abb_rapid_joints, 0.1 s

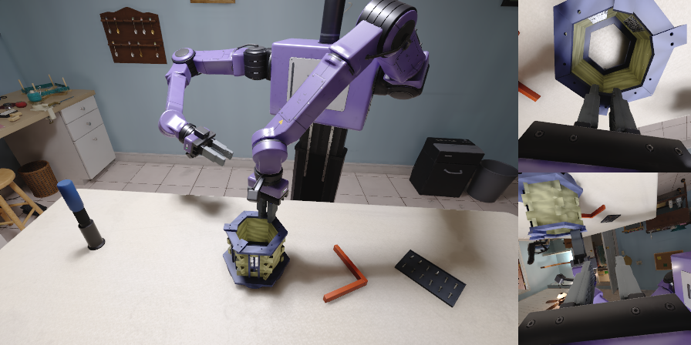R joints 84 83 72 115 143 61 62, 401 -187 236, 0 94 -34, -100 0 0, 34. L joints 125 -13 29 87 -12 -48 -128, 486 -2 147, 0 0 -100, -13 -99 0, 19. Torso joints 795. Base. Camera 942 199 620, -74 -37 -56, -45 89 1
T_ROB_R: MoveAbsJ [84.0,83.5,71.8,115.3,142.7,61.0,61.8], vmax, fine, tool0;
T_ROB_R: g_MoveTo 33.7;
T_ROB_L: MoveAbsJ [125.0,-13.4,29.0,87.1,-12.3,-48.1,-127.9], vmax, fine, tool0;
T_ROB_L: g_MoveTo 19.4;
Set_torso [794.8];
Set_base [0.0,0.0,0.0];

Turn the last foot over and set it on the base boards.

T_ROB_L: MoveAbsJ [125.0,-13.5,28.9,87.1,-12.4,-48.0,-127.9], vmax, fine, tool0;
T_ROB_L: g_MoveTo 34.4;
